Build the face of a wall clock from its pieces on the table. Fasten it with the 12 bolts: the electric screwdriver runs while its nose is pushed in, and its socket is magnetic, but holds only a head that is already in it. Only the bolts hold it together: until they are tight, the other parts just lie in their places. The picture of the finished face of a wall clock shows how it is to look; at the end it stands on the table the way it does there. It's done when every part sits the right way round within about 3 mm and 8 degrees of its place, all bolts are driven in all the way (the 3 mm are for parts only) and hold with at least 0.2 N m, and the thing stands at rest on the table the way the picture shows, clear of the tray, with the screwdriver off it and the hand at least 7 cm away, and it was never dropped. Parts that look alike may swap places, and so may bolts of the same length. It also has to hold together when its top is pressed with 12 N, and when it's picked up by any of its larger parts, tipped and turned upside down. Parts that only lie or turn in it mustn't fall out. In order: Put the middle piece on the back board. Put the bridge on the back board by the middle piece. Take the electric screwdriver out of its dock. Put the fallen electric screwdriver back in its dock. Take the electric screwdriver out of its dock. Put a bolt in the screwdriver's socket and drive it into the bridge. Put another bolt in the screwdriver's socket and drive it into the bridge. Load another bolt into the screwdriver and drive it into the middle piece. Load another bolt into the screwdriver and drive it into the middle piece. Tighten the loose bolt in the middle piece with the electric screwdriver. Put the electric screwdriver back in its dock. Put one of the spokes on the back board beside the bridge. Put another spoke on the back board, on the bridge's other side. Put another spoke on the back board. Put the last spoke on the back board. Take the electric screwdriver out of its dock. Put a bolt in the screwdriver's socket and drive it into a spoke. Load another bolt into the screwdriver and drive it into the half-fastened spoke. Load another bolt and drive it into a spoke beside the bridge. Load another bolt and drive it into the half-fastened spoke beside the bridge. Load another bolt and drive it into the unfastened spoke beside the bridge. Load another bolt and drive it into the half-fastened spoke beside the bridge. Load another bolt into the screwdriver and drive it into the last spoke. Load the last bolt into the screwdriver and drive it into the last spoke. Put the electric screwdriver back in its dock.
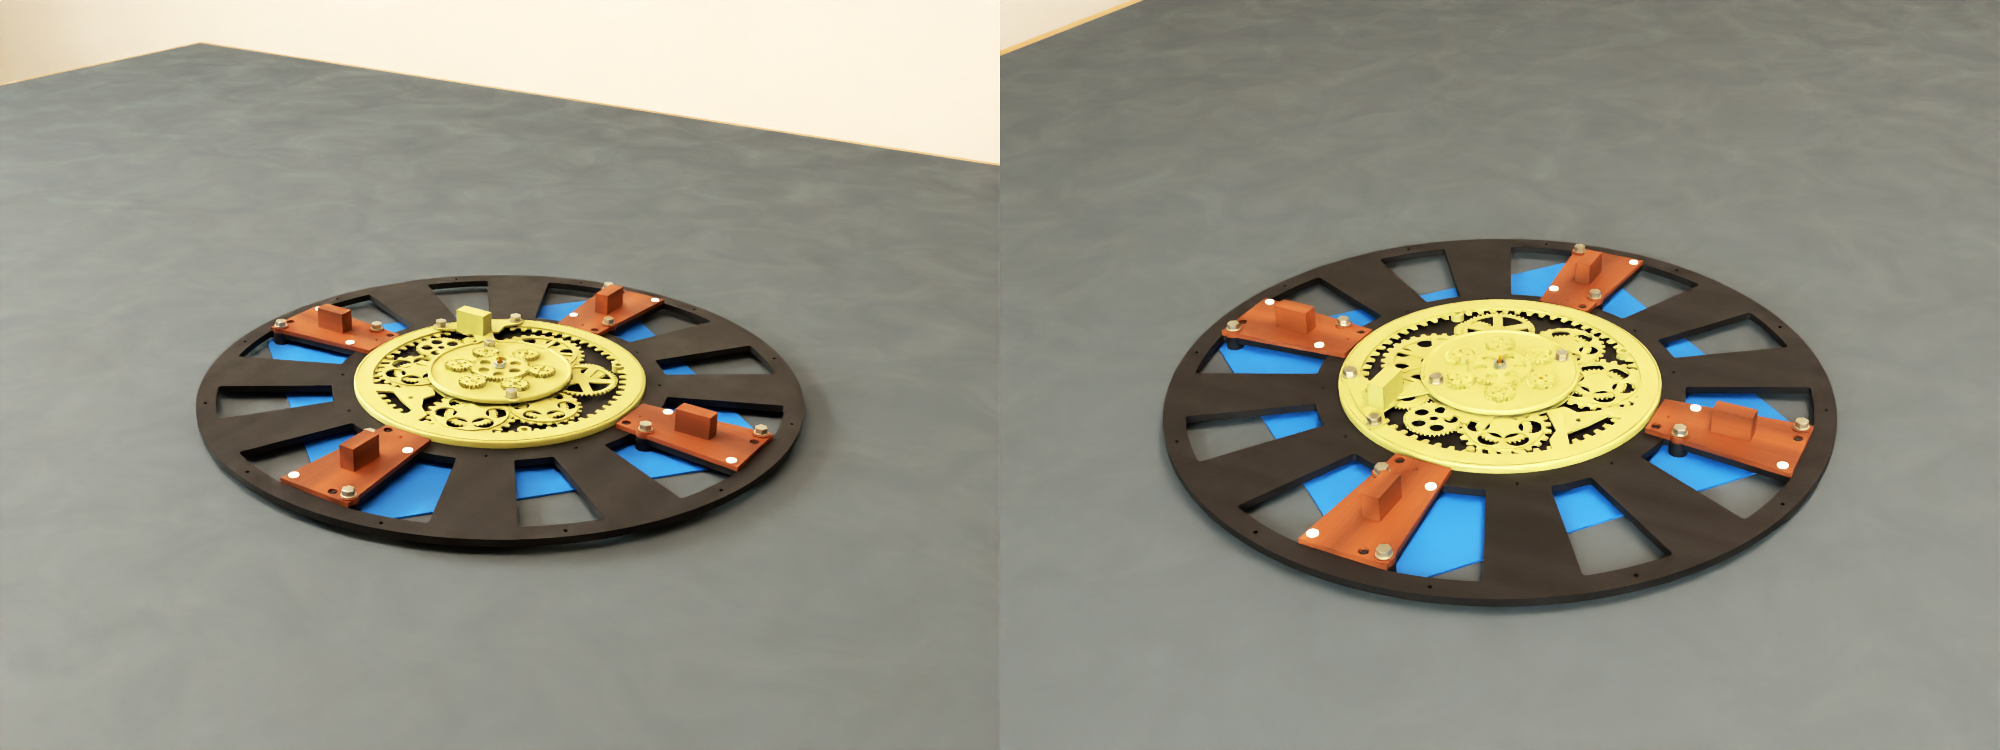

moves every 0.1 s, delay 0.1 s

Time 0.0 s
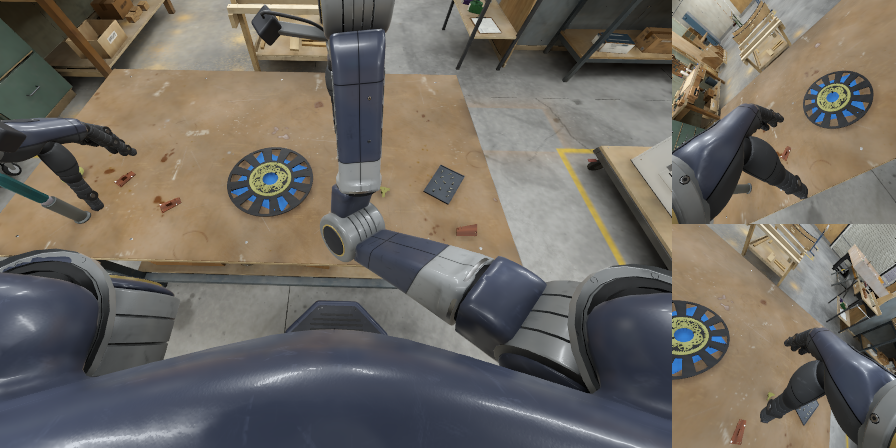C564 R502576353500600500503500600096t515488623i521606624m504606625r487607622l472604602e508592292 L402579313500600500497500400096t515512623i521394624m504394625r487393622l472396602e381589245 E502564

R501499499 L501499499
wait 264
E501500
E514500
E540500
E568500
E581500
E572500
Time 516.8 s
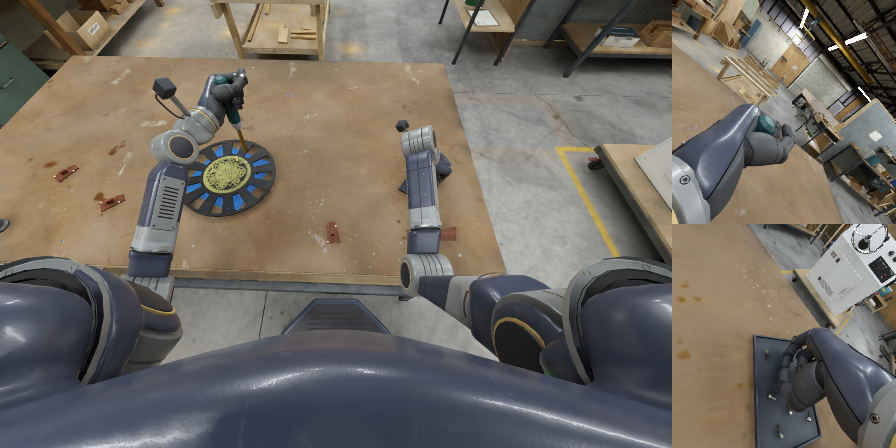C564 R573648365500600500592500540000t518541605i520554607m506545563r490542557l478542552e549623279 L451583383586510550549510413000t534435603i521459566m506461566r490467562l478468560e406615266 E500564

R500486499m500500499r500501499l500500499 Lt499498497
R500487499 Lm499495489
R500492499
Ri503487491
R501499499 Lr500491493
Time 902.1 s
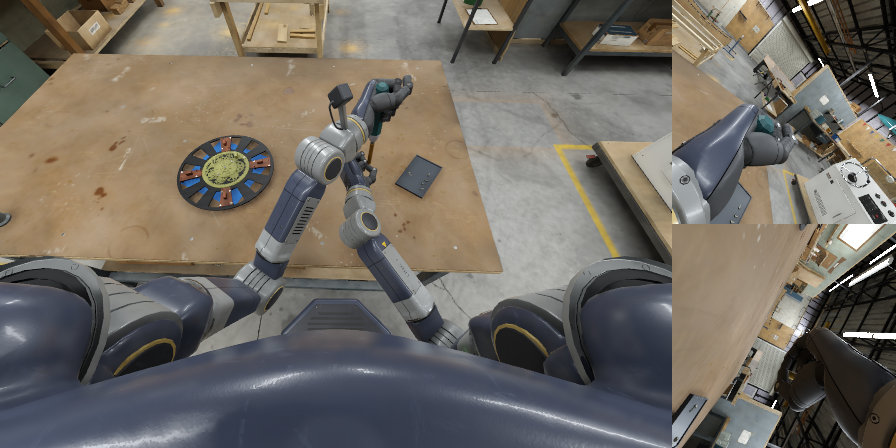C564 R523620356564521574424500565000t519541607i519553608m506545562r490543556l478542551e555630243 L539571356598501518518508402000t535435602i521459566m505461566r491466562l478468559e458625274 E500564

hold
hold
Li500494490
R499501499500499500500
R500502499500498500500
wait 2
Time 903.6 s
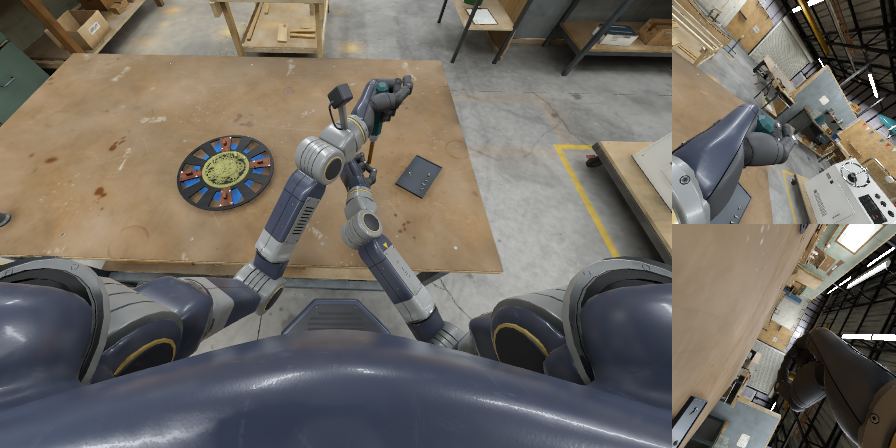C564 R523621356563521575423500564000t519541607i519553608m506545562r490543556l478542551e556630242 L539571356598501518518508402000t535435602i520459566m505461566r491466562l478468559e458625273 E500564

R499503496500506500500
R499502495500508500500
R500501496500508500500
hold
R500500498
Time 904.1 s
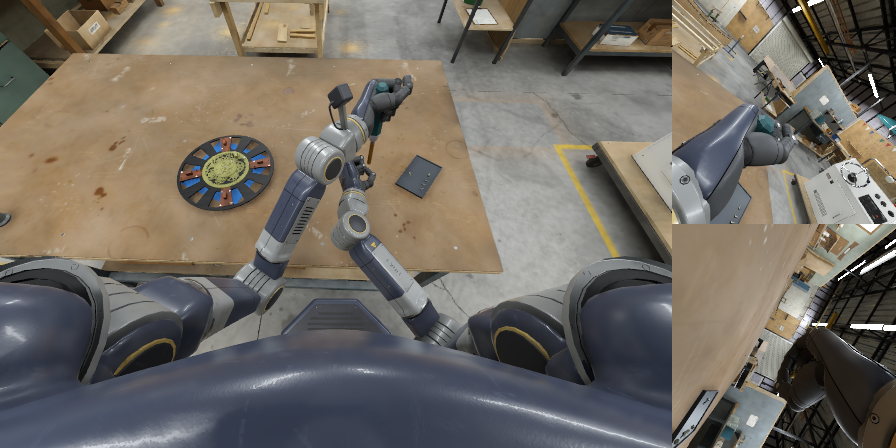C564 R524623354571521567431500573000t519541607i519553608m506545562r490543556l478542551e555630246 L539571356598501518518508402000t535435602i520459566m505461566r491466562l478468559e458625273 E500564

hold
hold
hold
hold
Rt500514491
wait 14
R500499500500499500500
R500498501500496500500
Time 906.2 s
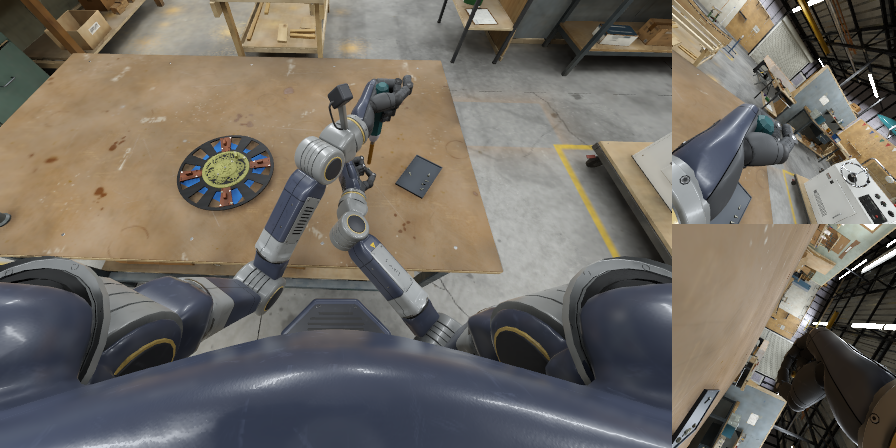C564 R523623354571521567431500572000t519541607i519553608m506545562r490543556l478542551e555630246 L539571356598501518518508402000t535435602i520459566m505461566r491466562l478468559e458625273 E500564

R500498502500493500500
R501496503500489500500
R501495503500487500500
R501495502500489500500
R500496501500493500500
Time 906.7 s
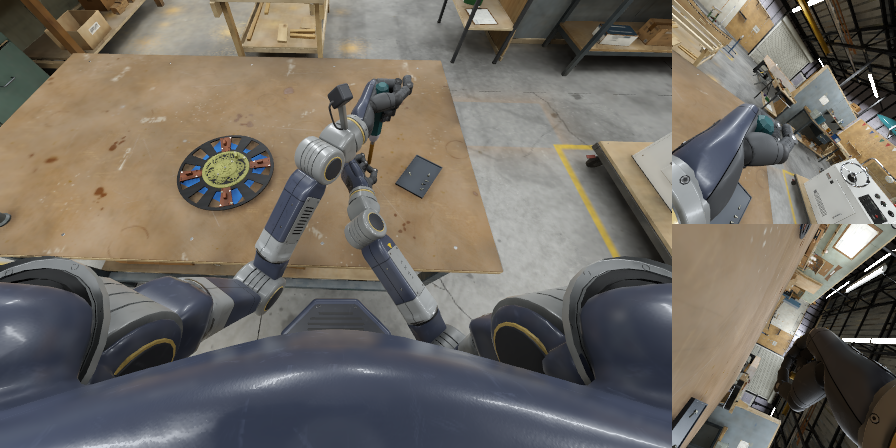C564 R523621357558521578420500560000t519541607i519553608m506545562r490543556l478542551e556630240 L539571356598501518518508402000t535435602i520459566m505461566r491466562l478468559e458625273 E500564

hold
hold
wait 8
R499499498
hold
R500498497t499514491
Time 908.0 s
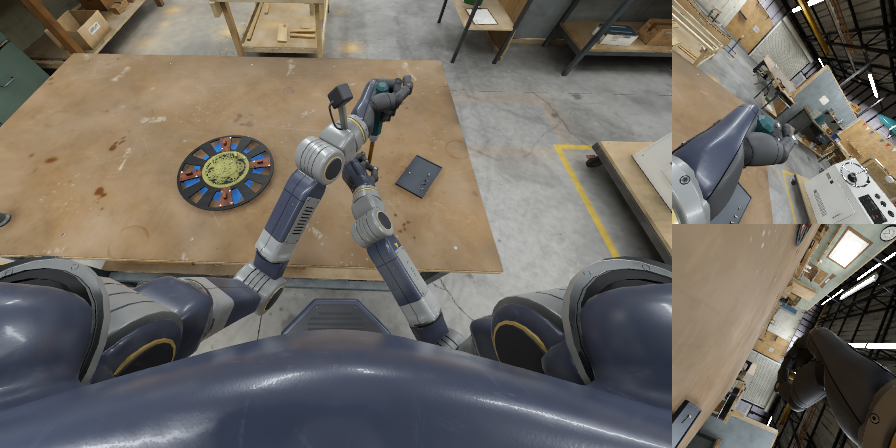C564 R523621357555522581417500556000t519541607i519553608m506545562r490543556l478542551e556630239 L539571356598501518518508402000t535435602i520459566m505461566r491466562l478468559e458625273 E500564

hold
R500497498501499500500
R499497498501497500500 Lr498490493
R500498498500495500500
R500498498500492500500
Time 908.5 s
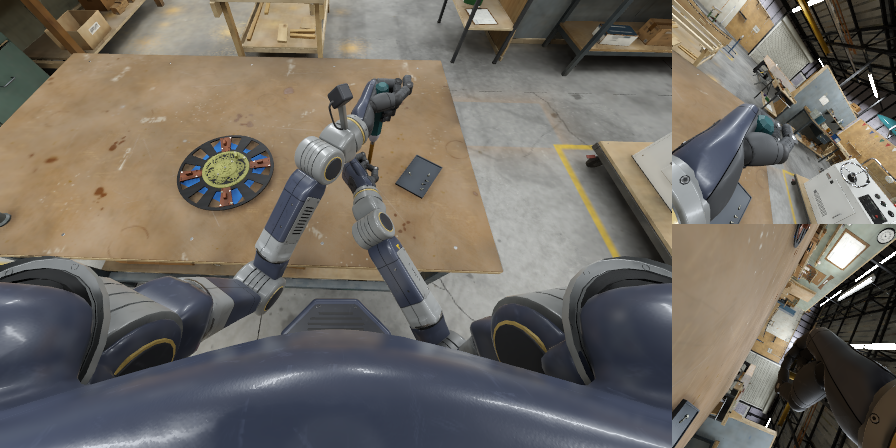C564 R523620356553521582416500555000t518541607i519553608m506545562r490543556l478542551e556630237 L539571356598501518518508402000t535435602i520459566m505461566r490466562l478468559e458625274 E500564

R500499499500490500500
R500499499500493500500i503485488
R500499499500504500500
R498499500500513500500 Lm501494489
R498499501500517500500
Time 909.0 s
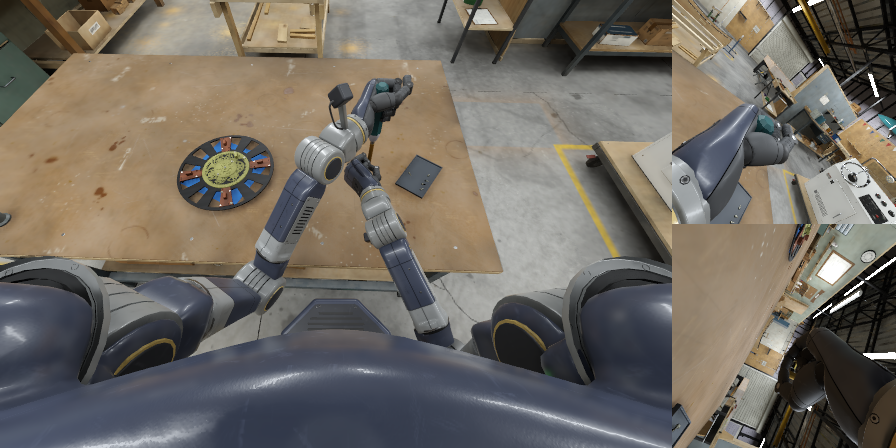C564 R523620356546521586412500547000t518541607i519553608m506545562r490543556l478542551e555630235 L539571356598501518518508402000t535435602i520459566m505461566r490466562l478468559e458625274 E500564

R499499500500514500500
R500499499501502500500 Lr499489493l500490490
R500498498501493500500 L500499498499500500500t499499499
R501498498500494500500 Lm500494490
hold
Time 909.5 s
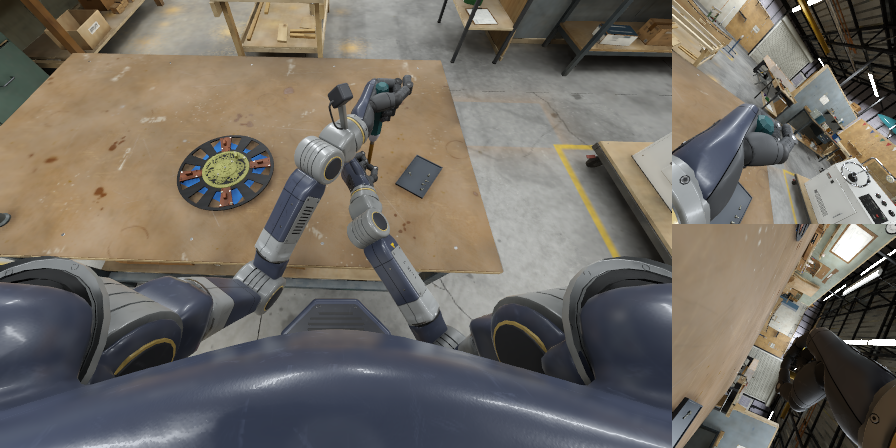C564 R523620356556521580418500557000t517541606i520553608m506545562r490543556l478542551e556630238 L539571356598501518518508402000t535435602i520459566m506461566r490466562l478468559e458625274 E500564

hold
Rt501513491 Lm499494490
Ri503485488
Lt499499499
hold
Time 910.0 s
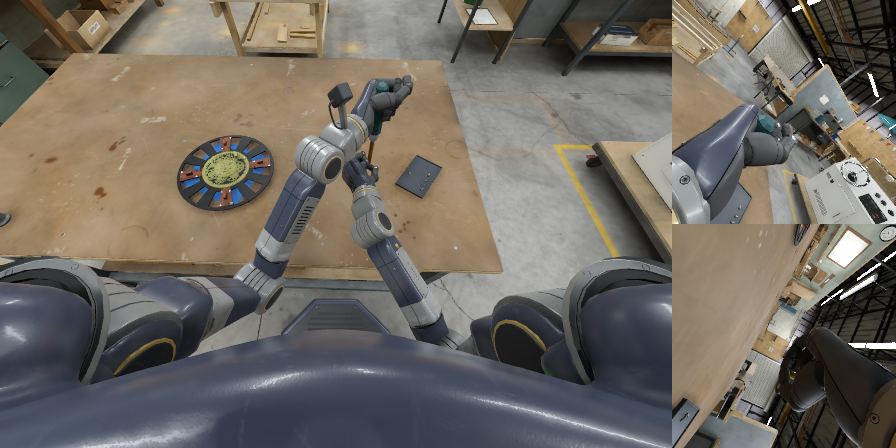C564 R523620356555521581417500556000t517541606i519553608m506545562r490543556l478542551e556630238 L539571356598501518518508402000t535435602i520459566m505461566r490466562l478468559e458625274 E500564

R499500499500499500500
R499501499500498500500 Lr499489493
hold
hold
R500500499
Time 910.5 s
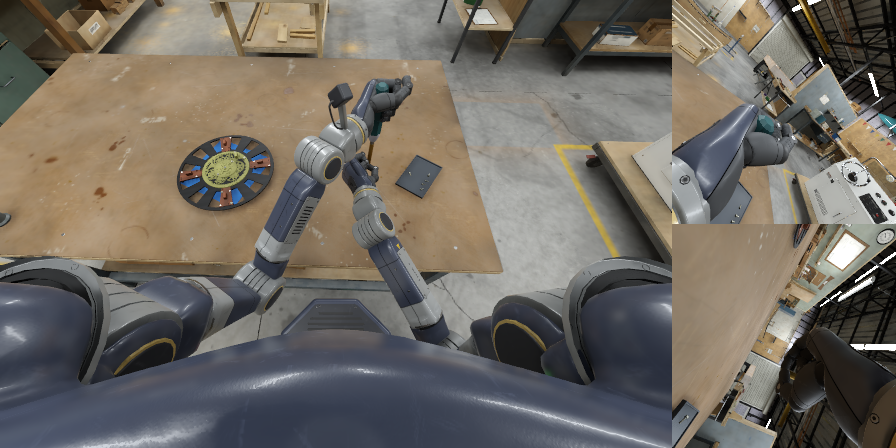C564 R523620356554521582416500555000t517541606i519553608m506545562r490543556l478542551e556630238 L539571356598501518518508402000t534435602i520459566m505461566r491466562l478468559e458625274 E500564

hold
hold
hold
Rt502514491
hold
R500501499
Ll499491491
Lm500494490
R499501499
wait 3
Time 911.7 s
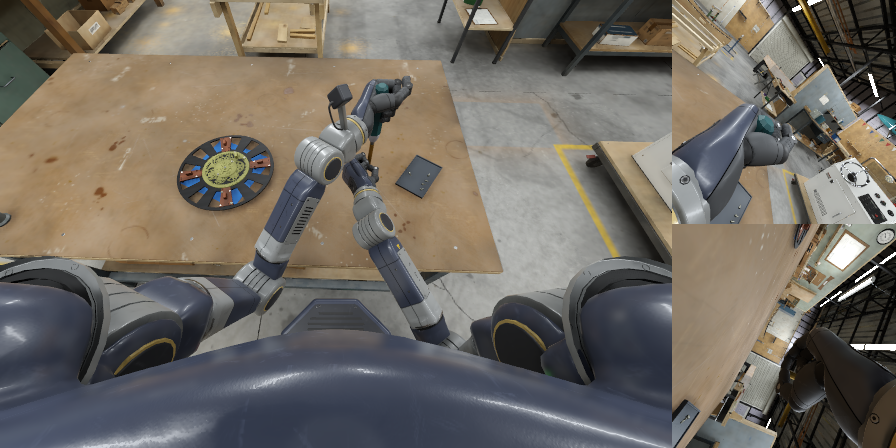C564 R523620356554521582416500555000t517541606i519553608m506545562r490543556l478542551e556630237 L539571356598501518518508402000t534435602i520459566m505461566r491466562l477468559e458625273 E500564

Lt500499500
R500499499
R500500499
R500502499500501500500
R500504498500503500500t502514492
R499504497500508500500 Lt499499499l500490490
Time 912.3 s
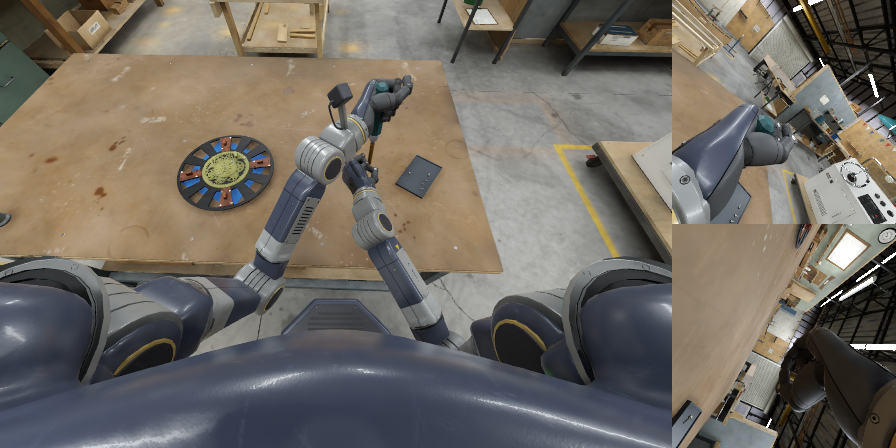C564 R523622356555522581417500556000t517541606i519553608m506545562r490543556l478542551e556630237 L539571356598501518518507402000t535435602i520459566m505461566r491466562l477468559e458625274 E500564

R499504497500515500500
R499501497501515500500
R499499497501511500500 Li501494490
R500499498500507500500
R500500499
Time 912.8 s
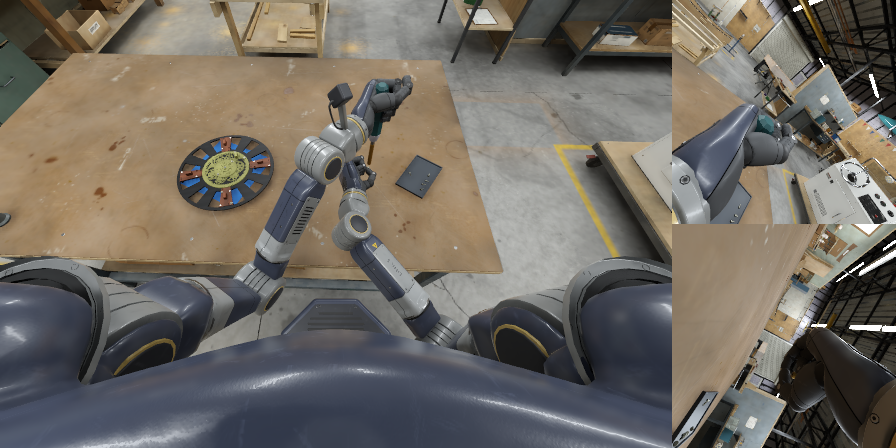C564 R524623355570521568431500572000t517541606i519553608m506545562r490543556l478542551e555630245 L539571356598501518518507402000t534435602i521459566m505461566r491466562l478468559e458625273 E500564

R500500499
hold
hold
Rt503514492
hold
hold
hold
hold
Ll500490491
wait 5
Lt499498499m501494490
hold
hold
Lm500494490
R500499499500499500500 Lt499499499
R500498500500497500500
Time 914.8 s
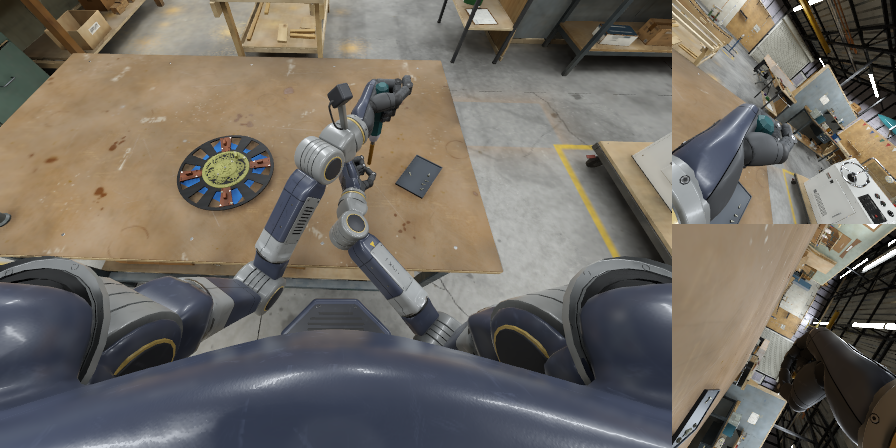C564 R524623355571521567432500573000t517541606i519553608m506545562r490543556l478542551e555630246 L539571356598501518518507402000t534434602i521459566m506461566r491466562l478468559e458625273 E500564

R500498500500495500500
R500497501500491500500 Li500494490m499494490
R501495501500489500500
R501495501500491500500
R501497500500493500500
